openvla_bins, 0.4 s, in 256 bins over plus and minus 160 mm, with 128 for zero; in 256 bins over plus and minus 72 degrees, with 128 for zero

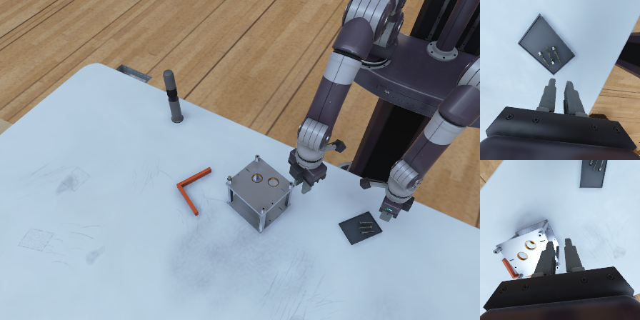R 175 69 1041, 2 58 82, 55 68 -49, 22. L 440 159 1123, 9 56 82, 52 -73 44, 20. Base. Camera 1863, 0 -58 -81

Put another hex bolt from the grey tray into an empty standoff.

121 124 132 127 108 98 59 109 138 157 123 103 88 54 128 128 128
